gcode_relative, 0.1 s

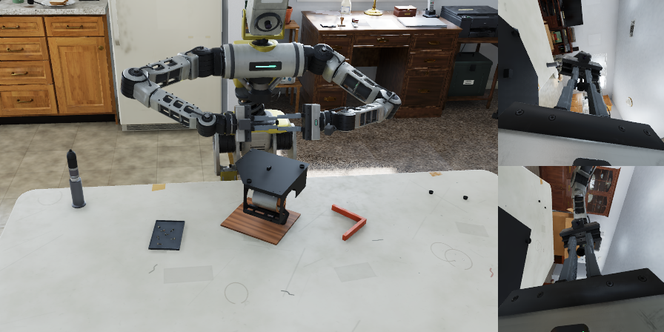R 419 -31 340, 4 100 0, -34 1 94, 15. L 421 -8 339, -4 -100 0, -34 1 94, 26. Base. Camera 1886 -377 1037, -85 16 -49, 17 99 3

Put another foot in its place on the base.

T1 G91 G1 X0.6 Y-1.4 Z0.1 A0.0 B0.0 C0.0 S0.3
T2 G91 G1 X-0.3 Y4.5 Z0.0
